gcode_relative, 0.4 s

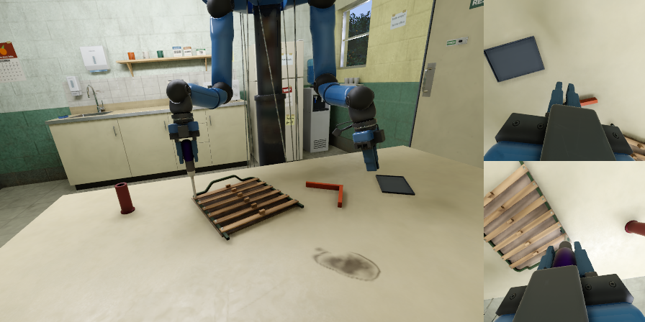R 489 -341 173, 15 3 -99, 18 -98 0, 38. L 522 261 113, 19 18 -96, 70 -71 0, 11. Base. Camera 1224 -130 412, -94 -4 -33, -2 100 -8

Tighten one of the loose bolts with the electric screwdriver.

T1 G91 G1 X-0.3 Y0.0 Z-1.5 A0.0 B0.0 C0.0 S29.3
